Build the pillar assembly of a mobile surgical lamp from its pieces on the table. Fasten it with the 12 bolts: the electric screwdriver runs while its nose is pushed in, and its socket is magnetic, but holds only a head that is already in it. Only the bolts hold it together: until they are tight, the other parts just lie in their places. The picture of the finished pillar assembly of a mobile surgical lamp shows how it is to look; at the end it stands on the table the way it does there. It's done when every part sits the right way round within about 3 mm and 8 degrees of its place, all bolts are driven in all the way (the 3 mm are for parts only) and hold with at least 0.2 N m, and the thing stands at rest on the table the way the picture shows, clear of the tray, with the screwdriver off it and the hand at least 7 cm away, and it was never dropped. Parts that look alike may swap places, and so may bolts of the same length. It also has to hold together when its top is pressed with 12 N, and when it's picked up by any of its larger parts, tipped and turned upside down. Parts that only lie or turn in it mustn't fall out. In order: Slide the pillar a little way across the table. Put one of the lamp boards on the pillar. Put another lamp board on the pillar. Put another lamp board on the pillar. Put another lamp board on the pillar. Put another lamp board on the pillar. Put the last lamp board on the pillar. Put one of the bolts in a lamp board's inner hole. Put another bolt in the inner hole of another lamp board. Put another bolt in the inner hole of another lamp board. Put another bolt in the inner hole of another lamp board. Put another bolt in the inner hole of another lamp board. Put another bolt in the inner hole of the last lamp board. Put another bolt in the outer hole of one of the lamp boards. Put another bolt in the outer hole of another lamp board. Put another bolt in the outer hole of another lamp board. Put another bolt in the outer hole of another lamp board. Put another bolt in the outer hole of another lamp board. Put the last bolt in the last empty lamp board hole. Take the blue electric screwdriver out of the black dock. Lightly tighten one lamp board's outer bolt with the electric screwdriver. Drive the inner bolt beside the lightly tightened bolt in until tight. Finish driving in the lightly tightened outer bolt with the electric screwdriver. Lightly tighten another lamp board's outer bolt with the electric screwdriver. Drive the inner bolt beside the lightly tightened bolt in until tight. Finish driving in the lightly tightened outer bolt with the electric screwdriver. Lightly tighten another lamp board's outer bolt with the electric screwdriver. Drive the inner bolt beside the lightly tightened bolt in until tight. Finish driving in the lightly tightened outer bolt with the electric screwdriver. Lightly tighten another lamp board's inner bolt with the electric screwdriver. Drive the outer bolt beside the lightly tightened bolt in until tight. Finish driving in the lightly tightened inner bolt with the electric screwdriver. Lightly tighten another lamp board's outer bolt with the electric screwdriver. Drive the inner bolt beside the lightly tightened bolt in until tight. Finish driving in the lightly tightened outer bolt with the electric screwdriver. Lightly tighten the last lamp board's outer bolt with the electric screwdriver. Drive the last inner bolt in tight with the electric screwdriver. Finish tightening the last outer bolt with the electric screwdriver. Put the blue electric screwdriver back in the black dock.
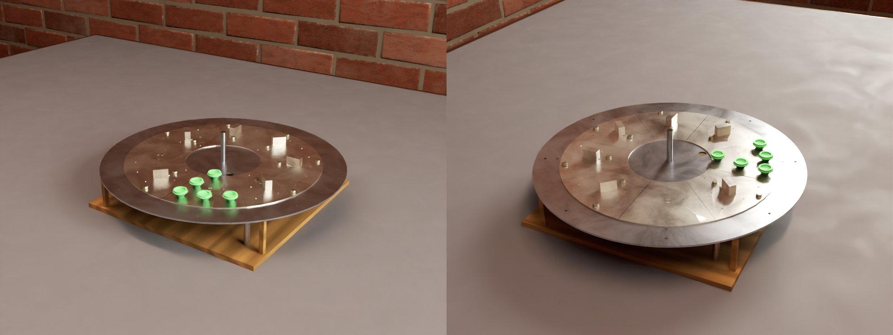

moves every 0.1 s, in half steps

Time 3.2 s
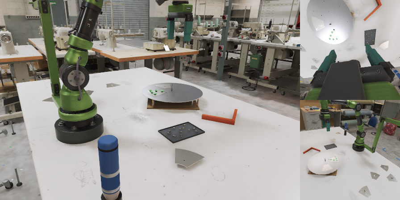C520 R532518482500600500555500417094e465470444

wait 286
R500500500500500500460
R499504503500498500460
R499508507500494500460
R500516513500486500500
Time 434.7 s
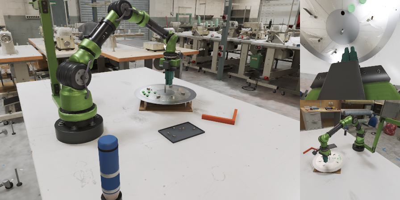C520 R527578526500600500414500551006e474491477

R500504500
R501508502e495506512
R501514502
R500516500
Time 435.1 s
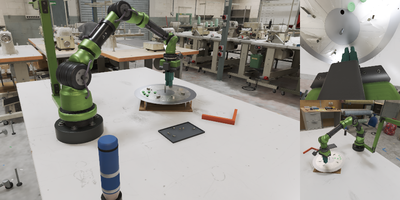C520 R527580527500600500414500551006e474492479

R497516499e495508512
R498510501
R500506500
Re494504510
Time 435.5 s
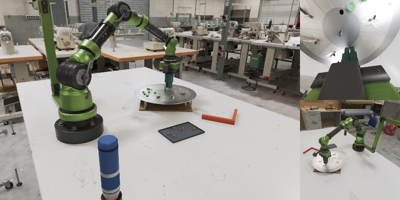C520 R527582527500600500414500551006e473493480

R500502500
hold
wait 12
R500502500
R500504500
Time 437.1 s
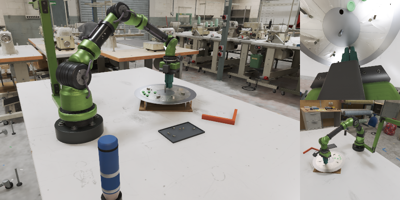C520 R527582527500600500414500551006e472494482

R500504500
R501504502
hold
R500502500
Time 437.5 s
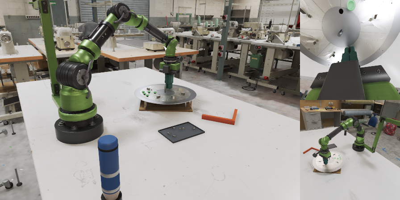C520 R527583527500600500414500551006e472494482

hold
R500502500
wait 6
R502500499
hold
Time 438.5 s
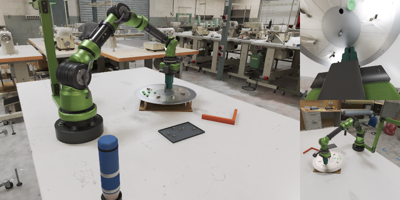C520 R527583527500600500414500551006e472494482

hold
R501500502500500500515
R501500502500500500507
hold
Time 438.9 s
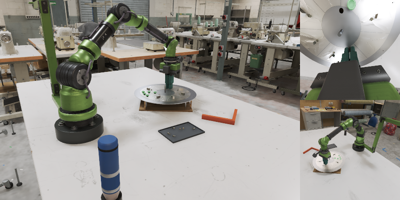C520 R528583527500600500414500551015e472494482

hold
hold
hold
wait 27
R500498500
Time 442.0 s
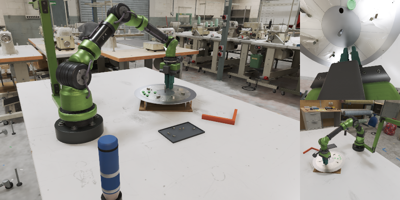C520 R528583527500600500414500551013e472494482

R500494500
R499488498
R499484498
R502478495498502501500
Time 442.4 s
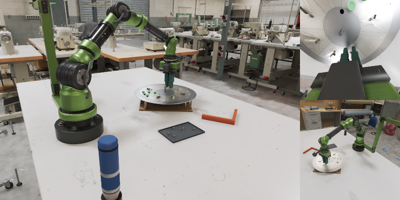C520 R527581527500600500414500551013e472493481

R507474488497506504500
R516474474497514508503
R524476462495520513500
R529480450494526519500
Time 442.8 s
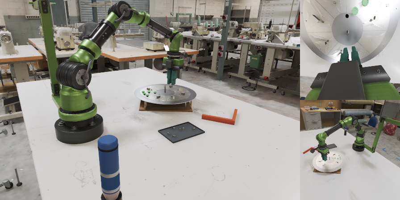C520 R530576523496600498418497557013e475493479

R527484442493528521497
R523488438493528521500
R520492432491528522500
R519496430491528522500
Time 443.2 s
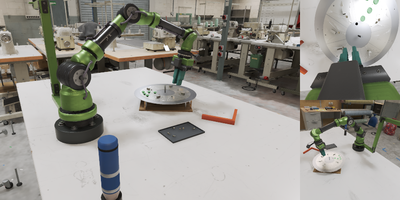C520 R536572508477597495435488575016e484495474

R518500431491528522506
R514504433491528522500
R510506435492526524500
R509510433490526525500
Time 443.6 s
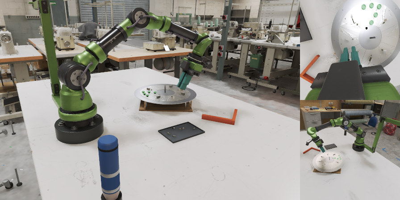C520 R539573493460591496455484588012e492500468

R511512432490528525500
R511514432492528524500
R509516431491528522500
R508518429491528522500
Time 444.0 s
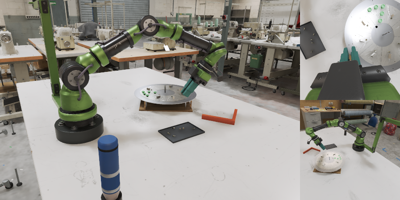C520 R541576478444583500477484596012e502506461

R508522429491528522500
R510524429490528520500
R512522425490528520500
R510524421492530520500
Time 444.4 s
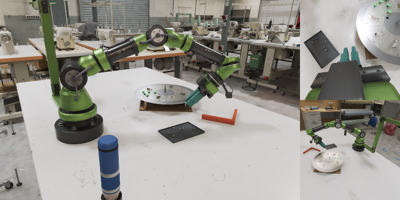C520 R543581462432573508501489599012e510514450

R509526418492530520500
R505526420491528518500
R503522425492524515500
R502516441495518512500
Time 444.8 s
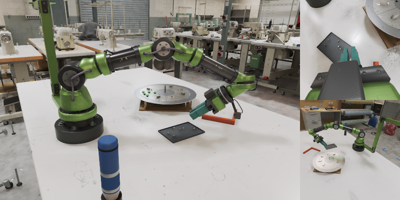C520 R545586445426564519523497597012e515522436

R500510460495512507500
R500506478497506504500
hold
hold
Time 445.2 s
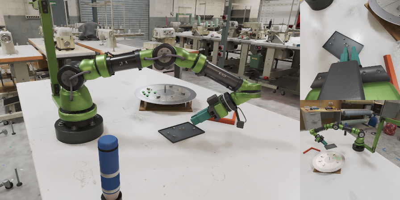C520 R545588439424561522528500596012e516525432

R500498500500500500500
hold
R500500500
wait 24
R500502500
R500506500
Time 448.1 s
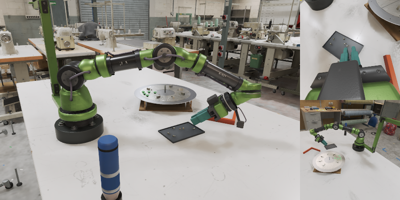C520 R545588439424561522528500596012e516525432

R500512500500502500500
R501516502
R501520502
R500518500
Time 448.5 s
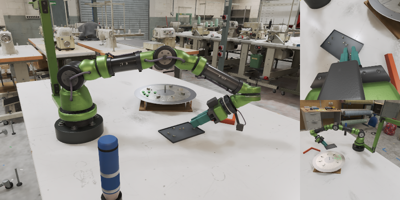C520 R545591439425561523529500596012e516527432

R499514498
R500508500
R500504500
R500502500
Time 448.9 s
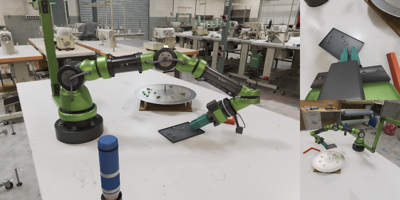C520 R545593439425561523529500596012e517529432

hold
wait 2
R498500501
hold
R500500500
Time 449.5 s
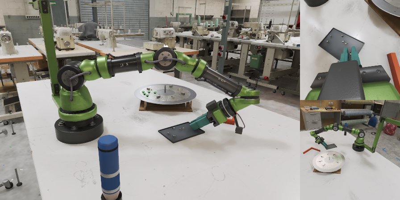C520 R545593439425561523529500596012e517528432

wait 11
R500500500500500500488
hold
hold
hold
hold
hold
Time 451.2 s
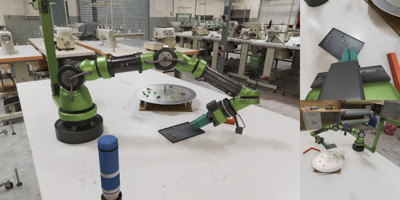C520 R545593439425561523529500596006e517529432

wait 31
R500498500
R500496500
R500490500
R500484500
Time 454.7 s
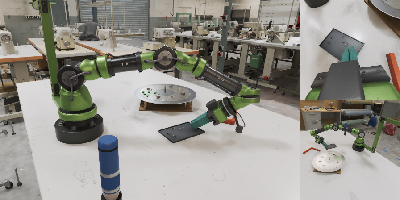C520 R545592439425561523529500596006e516528432

R502478504497502499500
R505474511495506498500
R511474526493510495500
R514474542487514491500
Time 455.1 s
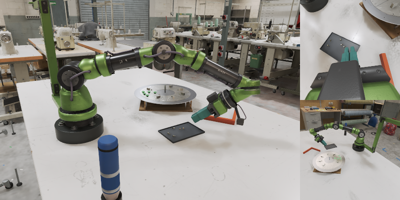C520 R546586443428565524535503594006e515523434

R518478556483518488500
R523480569481522485500
R522484576480524483500
R518486578480522481500
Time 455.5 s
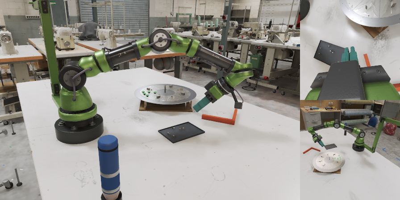C520 R551582459440576525551512585006e512516443

R517486576479520479500
R519484571478520477500
R519484562480520477500
R520484555481518476500
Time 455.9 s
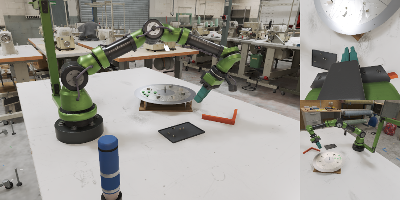C520 R554579472455587520563515576006e505509456

R519484553481516474500e467472541
R516486550481516474500
R510486553482518473500
R506488557484518472500
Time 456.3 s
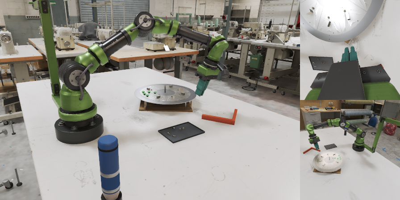C520 R558576485478597510577510563006e497503465

R497494566485516474500
R486500571487516478500
R475504572488516479500
R467510565490514485500
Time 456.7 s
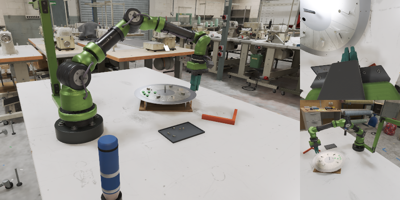C520 R555576498494600503584503554006e486500477

R467512552495510489500
R476510534496506493500
R487504520
R495502507
